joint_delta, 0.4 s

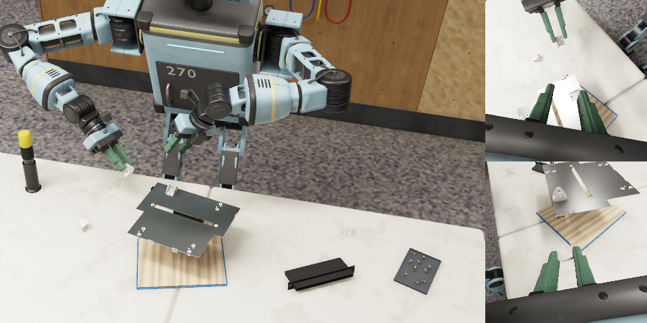R joints 94 69 -101 130 -112 18 -14, 408 -147 151, 34 74 -58, 94 -31 17, 22. L joints 120 34 -95 108 -71 58 -73, 450 17 270, -4 -53 -85, -62 68 -39, 36. Torso joints 445. Base. Camera 1799 350 1291, -79 -9 -60, -16 98 7

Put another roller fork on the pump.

R450466490466514206529492 L484389490366622536686500
